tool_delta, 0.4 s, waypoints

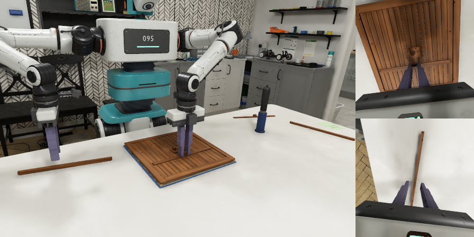R -389 400 708, 1 100 0, 37 0 -93, 39. L 38 426 792, 0 100 0, 85 0 52, 17. Base. Camera 457, 1 35 94, 100 -3 0

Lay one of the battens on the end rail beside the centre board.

R500500504499499500490 L499499502500500500513 B500500500
